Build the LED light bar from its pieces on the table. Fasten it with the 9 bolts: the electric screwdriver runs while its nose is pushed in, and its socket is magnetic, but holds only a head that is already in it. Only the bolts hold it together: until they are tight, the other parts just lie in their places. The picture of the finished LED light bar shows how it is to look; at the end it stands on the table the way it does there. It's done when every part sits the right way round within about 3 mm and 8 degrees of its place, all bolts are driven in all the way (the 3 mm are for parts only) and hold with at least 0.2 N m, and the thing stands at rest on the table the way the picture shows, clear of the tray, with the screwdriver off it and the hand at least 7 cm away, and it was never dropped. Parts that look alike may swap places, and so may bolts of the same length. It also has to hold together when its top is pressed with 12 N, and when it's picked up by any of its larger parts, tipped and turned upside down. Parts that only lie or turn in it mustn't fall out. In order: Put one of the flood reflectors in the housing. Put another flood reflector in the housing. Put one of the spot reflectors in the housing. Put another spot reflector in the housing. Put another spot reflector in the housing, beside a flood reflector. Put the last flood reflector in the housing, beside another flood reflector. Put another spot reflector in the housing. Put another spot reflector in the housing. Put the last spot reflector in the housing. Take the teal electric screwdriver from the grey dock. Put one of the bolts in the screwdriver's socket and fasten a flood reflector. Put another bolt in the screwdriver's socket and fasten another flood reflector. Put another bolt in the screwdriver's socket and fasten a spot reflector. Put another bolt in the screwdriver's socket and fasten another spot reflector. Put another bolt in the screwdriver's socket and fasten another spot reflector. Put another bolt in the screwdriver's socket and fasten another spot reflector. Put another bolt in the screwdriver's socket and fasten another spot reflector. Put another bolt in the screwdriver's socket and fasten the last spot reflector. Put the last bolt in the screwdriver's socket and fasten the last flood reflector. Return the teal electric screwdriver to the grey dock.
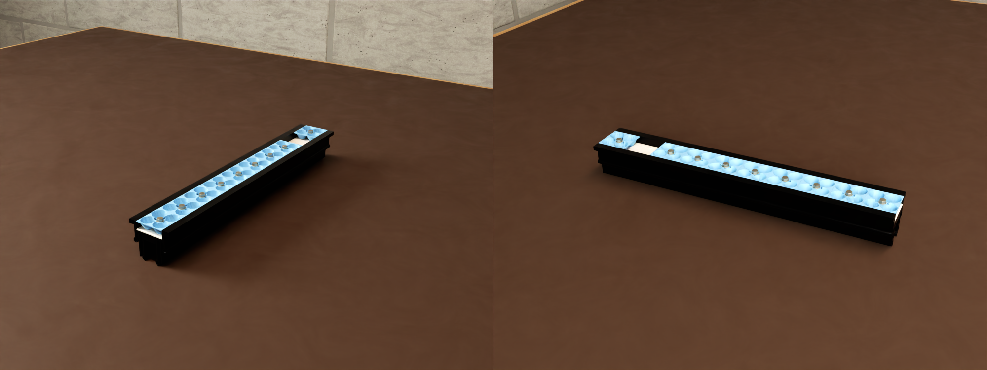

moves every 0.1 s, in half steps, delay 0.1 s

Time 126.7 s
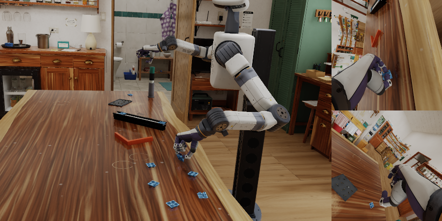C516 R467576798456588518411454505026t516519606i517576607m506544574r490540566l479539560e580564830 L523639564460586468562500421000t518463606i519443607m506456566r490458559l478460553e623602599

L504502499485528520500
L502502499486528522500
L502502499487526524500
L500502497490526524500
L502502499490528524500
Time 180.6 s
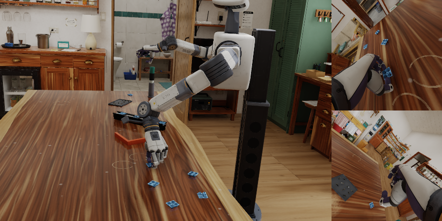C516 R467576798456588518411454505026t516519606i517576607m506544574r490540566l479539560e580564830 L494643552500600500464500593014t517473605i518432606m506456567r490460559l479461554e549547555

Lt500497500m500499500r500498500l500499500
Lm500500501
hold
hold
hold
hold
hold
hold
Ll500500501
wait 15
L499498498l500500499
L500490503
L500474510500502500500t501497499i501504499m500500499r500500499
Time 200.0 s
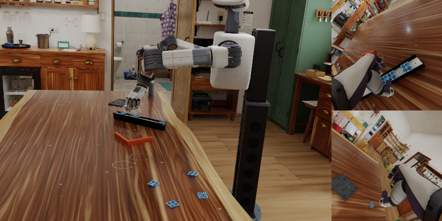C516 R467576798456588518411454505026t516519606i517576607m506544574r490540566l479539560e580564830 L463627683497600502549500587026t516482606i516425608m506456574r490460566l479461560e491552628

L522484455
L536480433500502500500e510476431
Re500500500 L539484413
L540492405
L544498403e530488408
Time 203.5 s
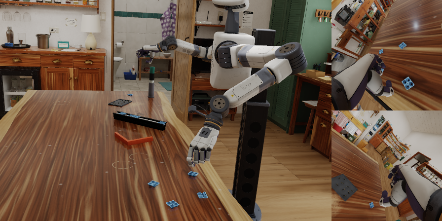C516 R467575798456588518411454505026t516519606i517576607m506544574r490540566l479539560e580564830 L536627523500600501557499582026t516482606i516425608m506456574r490460566l479461560e617534562

L512522472
L507510485
hold
hold
hold
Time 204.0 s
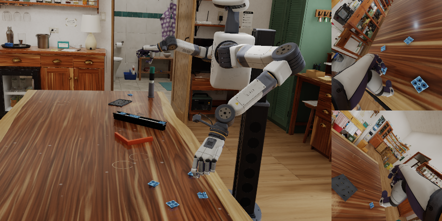C516 R467576798456588518411454505026t516519606i517576607m506544574r490540566l479539560e580564830 L539632516500600500557500582026t516482606i516425608m506456574r490460566l479461560e614534561

hold
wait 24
L499502508
L496506518500498500500
L492512537500492500500
L487516558499488498500
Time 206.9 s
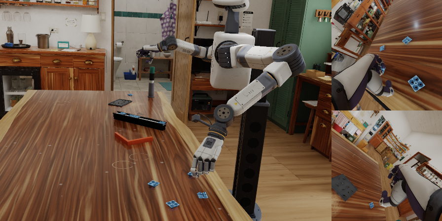C516 R467576798456588518411454505026t516519606i517576607m506544574r490540566l479539560e580564830 L538633518500600500556500583026t516482606i516425608m506456574r490460566l479461560e615536561

L483520573499488498500
L480522576500488500500
L485524558500490500500e497538500
L490522531500494500500
L496520512
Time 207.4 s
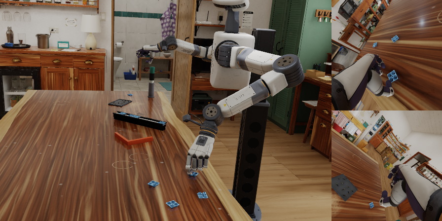C516 R467575798456588518411454505026t516519606i517576607m506544574r490540566l479539560e580564830 L534639535500600500548500588026t516482606i516425608m506456574r490460566l479461560e616545562

L499516506
hold
L500502500
hold
hold
hold
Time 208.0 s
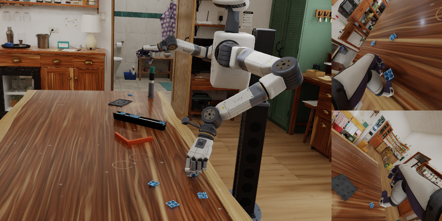C516 R467576798456588518411454505026t516519606i517576607m506544574r490540566l479539560e580563830 L534641536500600500547500588026t516482606i516425608m506456574r490460566l479461560e615547561

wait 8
L500504500
L498508501
L500510503
L501510502
L501510502
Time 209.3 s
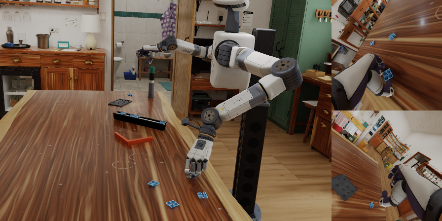C516 R467576798456588518411454505026t516519606i517576607m506544574r490540566l479539560e580563830 L534643536500600500547500588026t516482606i516425608m506456574r490460566l479461560e615548561

L500508503
L498508501
L498510501
L500500500
hold
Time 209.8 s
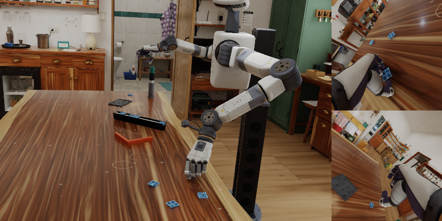C516 R467576798456588518411454505026t516519606i517576607m506544574r490540566l479539560e580563830 L534644536500600499547500588026t515481606i516425607m506456574r490460566l479461560e614549561

Lt501500500
hold
Li500499500
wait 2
Li500501500
L500498500t500499500
L500496500t500496499i501504499m500500498r500500498l500500498
Lt500494499i501505498m500500497r500500497
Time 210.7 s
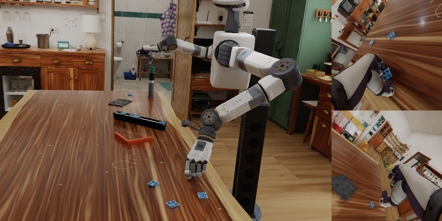C516 R467576798456588518411454505026t516519606i517576607m506544574r490540566l479539560e580563830 L534644536500600500547500588025t516481606i516425607m506456574r490460566l479461560e614549561

Lt500494499i501506498m500500497l500500497
Lt500495499m500500497r500500497l500500497
Li500503500m500500497r500500497
Lt501496500i500503500m500500497r500500497l500500498
Lt501498501i500502501m500500497r500500497l500499498
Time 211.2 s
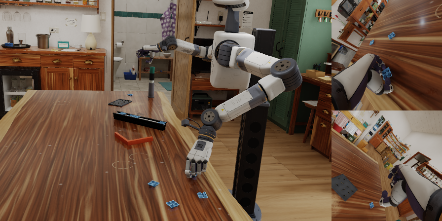C516 R467576798456588518411454505026t516519606i517576607m506544574r490540566l479539560e580563830 L534643536500600500547500588015t516474605i517432606m506456569r490460562l479461556e614548561

Lm500500497l500499498
Lt500498500i500503500r499499499
L500502500m500500499r499498499
Lt500497499
Lm500500501r500499500
Li501504500l500500501
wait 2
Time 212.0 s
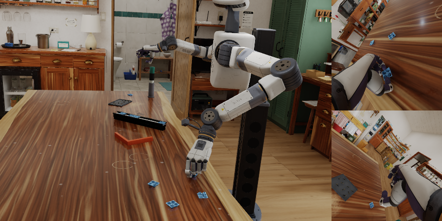C516 R467576798456588518411454505026t516519606i517576607m506544574r490540566l479539560e580563830 L534643536500600500547500588013t517473605i518433607m506456567r490458559l479459554e615548561

hold
hold
hold
hold
hold
Li500504499
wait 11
L501500502
L501490504t501498500l500500499
L495472511m500500499r500500499
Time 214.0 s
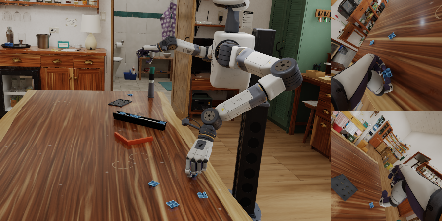C516 R467576798456588518411454505026t516519606i517576607m506544574r490540566l479539560e580563830 L534643536500600500547500588013t517473606i517433607m506456567r490458559l478459554e615548561

L488452518
L480432534t500498499i501503498m500499498
L473424549r500499499l500499499
L465432564
L459450573e476506487
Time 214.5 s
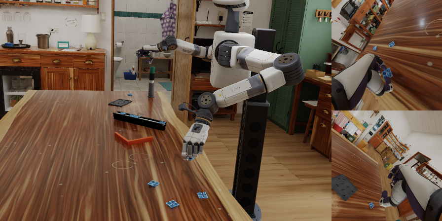C516 R467576798456588518411454505026t516519606i517576607m506544574r490540566l479539560e580563830 L529628545500600500547500588013t517473606i518434607m506455565r490458558l478459553e616543562

L456470583
L456486590
L454496594
L453498592500502500500
L451500594
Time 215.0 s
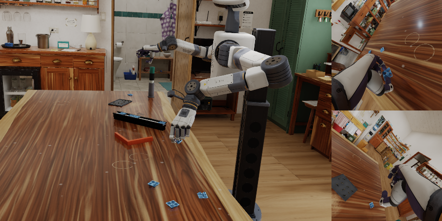C516 R467576798456588518411454505026t516519606i517576607m506544574r490540566l479539560e580563830 L518622567500600500547500588013t517473606i518434607m506455565r490457558l478458552e603545556

L451502594t499498499i500502499
L451504596
L451506596
L451504596
L454502594t500497499i500504499
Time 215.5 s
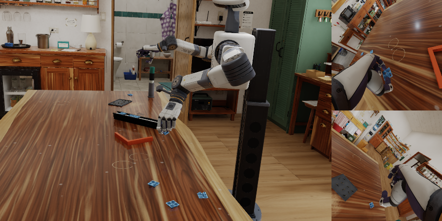C516 R467576798456588519411454505026t516519606i517576607m506544574r490540566l479539560e580563830 L505622592500600499548501588013t517473606i518433607m506455565r490457558l478458552e567544551

L452500598
L450500602500502500500
L451500604
L454498601e384502578
Re500500500 L454496597
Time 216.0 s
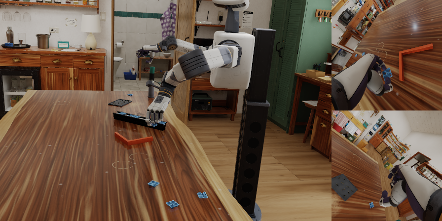C516 R467576798456588519411454505026t516519606i517576607m506544574r490540566l479539560e580563830 L492623618500600499549501587013t516473606i517434607m506455565r490457558l478458552e529544565

L451496594502502499500e408492585
L451500594
L447496594
L451500594e441504589
Re503492500 L453498592
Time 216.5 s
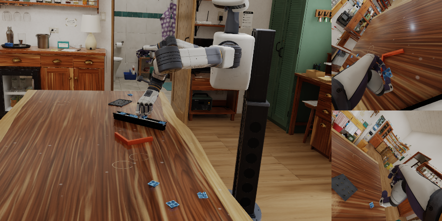C516 R467576798456588518411454505026t516519606i517576607m506544574r490540566l479539560e579564830 L479622642500600500549500587013t516473606i517434607m506455565r490457558l478458552e506544587

L453498592e455504589
Re500508500 L453500590
L449498593501502502500
L453508590e473512590
L455514586
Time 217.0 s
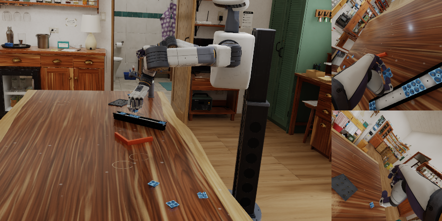C516 R467576798456588518411454505026t516519606i517576607m506544574r490540566l479539560e580563830 L467622666501600500550500587013t516473606i517434607m506455565r490457558l478458552e494546610

L461524579
L469532571
L476534559
L485530540
L490520524
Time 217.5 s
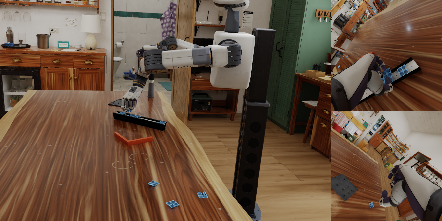C516 R467576798456588518411454505026t516519606i517576607m506544574r490540566l479539560e580563830 L458630686501600500550500587013t516473606i517434607m506455565r490457558l478458552e491553633

L495510511
hold
hold
hold
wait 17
L497504500501500502500
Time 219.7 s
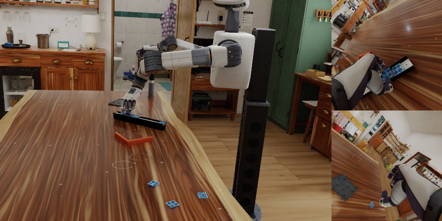C516 R467576798456588518411454505026t516519606i517576607m506544574r490540566l479539560e580563830 L457631687500600500550500587013t516473606i517434607m506455565r490457558l478458552e491554635

L494506499
L494508499501498502500
L494508499
L497508500501500502500
L499506498
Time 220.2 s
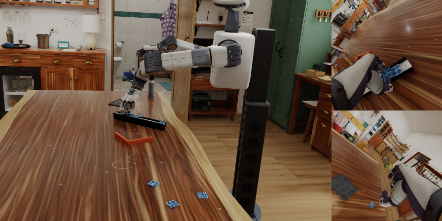C516 R467576798456588518411454505026t516519606i517576607m506544574r490540566l479539560e580563830 L456633687499600501549500587013t516473606i517434607m506455565r490457558l478458552e491555635

L500506500e500496503
L500506500
L500504500
L502506499
L500506500t501496499i500503500
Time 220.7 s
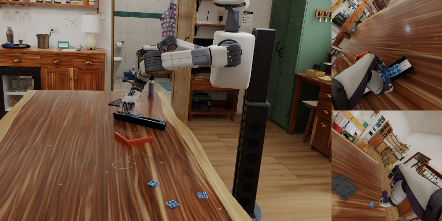C516 R467576798456588518411454505026t516519606i517576607m506544574r490540566l479539560e580563830 L456634687498600501550500587012t516472606i518435607m506455565r490457558l478458552e491555635

L500506500
L499506498
L500500500
hold
hold
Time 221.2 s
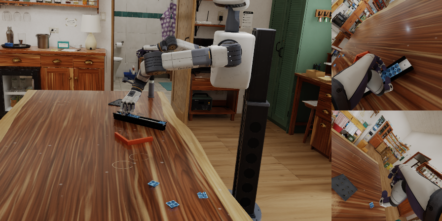C516 R467576798456588518411454505026t516519606i517576607m506544574r490540566l479539560e580563830 L456634687498600501550500587012t517472606i518435607m506455565r490457558l478458552e491555635

hold
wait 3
Lt500498499
L499502498t500499500i500501500
Lt500501500i500499500
Lt500503501i500497500
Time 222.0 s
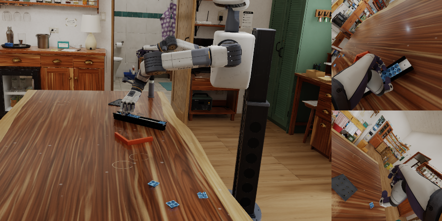C516 R467576798456588518411454505026t516519606i517576607m506544574r490540566l479539560e580563830 L456634687498600501550500587012t517472607i518435607m506455565r490457558l478458552e491555635

hold
Lt500502500
Lt499505500i499494500m500500501r500500501l500500501
Lt500506500i499495500m500501505r500502504l500502504
Lm500501507r500502506l500501504
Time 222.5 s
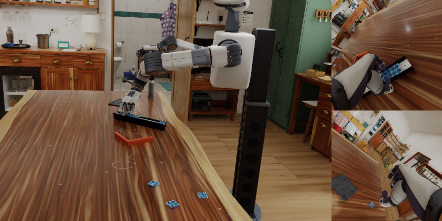C516 R467576798456588518411454505026t516519606i517576607m506544574r490540566l479539560e580563830 L456634687498600501550500587017t516476606i517431607m506455565r490457558l478459553e491555635

Lm500501507r500502506l501501504
Lt500505500i499495501l501501504
Li499495501m500500503r500500502
Lt500505500i499494501r500500501
Lr500500501
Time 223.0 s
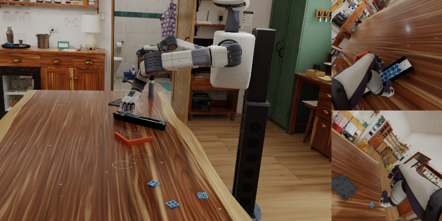C516 R467576798456588518411454505026t516519606i517576607m506544574r490540566l479539560e580563830 L456634687498600501550500587026t516482606i516425608m506456574r490460565l479461559e491555635

Lt500503500i500500499
Li500502500
L500500500t501501500
L500496500t501500499
L499492498
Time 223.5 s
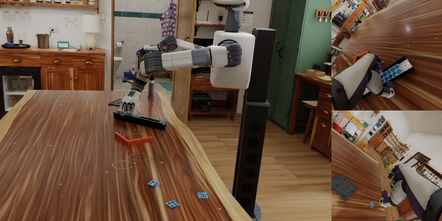C516 R467576798456588518411454505026t516519606i517576607m506544574r490540566l479539560e580563830 L456634687498600501550500587028t517484607i516425608m506456574r490460566l479461559e491555635

L500486500t500499500
L501478502t499499500
L501472502t499499500
L500472500
L500482500
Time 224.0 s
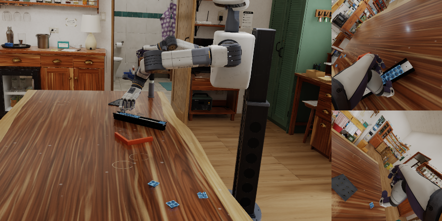C516 R467576798456588518411454505026t516519606i517576607m506544574r490540566l479539560e580563830 L456628687498600501550500587026t516482607i516425608m506456574r490460566l479461559e491552634

hold
hold
L500500500
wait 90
L500500497
L505496487
L510492473
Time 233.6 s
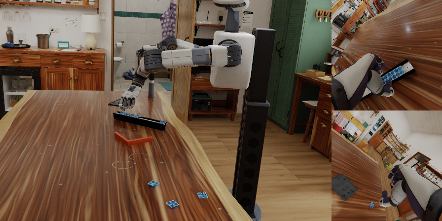C516 R467576798456588518411454505026t516519606i517576607m506544574r490540566l479539560e580563830 L456628687498600501550500587026t516482607i516425608m506456574r490460566l479461559e491552633

L517484448500502500500
L521478426500504500500e505472425
L520480407500504500500
L517488400499504498500
L511496394499504498500e529480403
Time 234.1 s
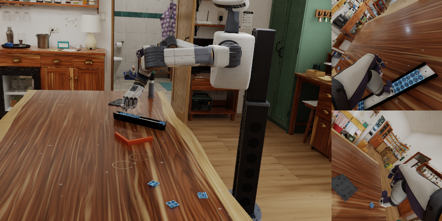C516 R467576798456588518411454505026t516519606i517576607m506544574r490540566l479539560e580564830 L460624672498600501551500586026t516482607i516425608m506456574r490460566l479461559e492547618

Re502494499 L509500393499506498500
L511502394
L514504399500504500500e545488411
L513498397500504500500
L513498395498506501500
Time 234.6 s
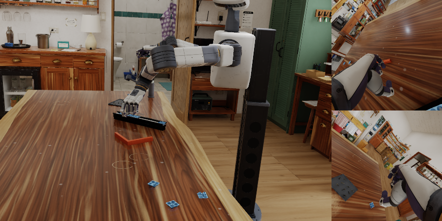C516 R467576798456588518411454505026t516519606i517576607m506544574r490540566l479539560e580563830 L464623644499600501555500584026t516482607i516425608m506456574r490460566l479461559e502543593

L511498391e567488415
L509500393500504500500
L509502395499504498500
L510506400499506498500
L510502400e579494442
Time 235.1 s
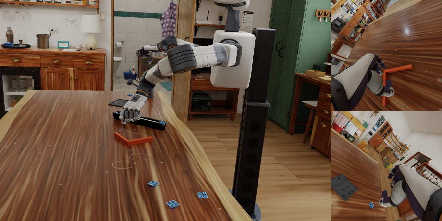C516 R467576798456588518411454505026t516519606i517576607m506544574r490540566l479539560e580563830 L467623617499600501559500581026t516482607i516425608m506456574r490460566l479461559e520541571

Re498502501 L512498396500504500500
L509496393500504500500e587498450
L509498393500506500500
L513496395
L524502399498504501500
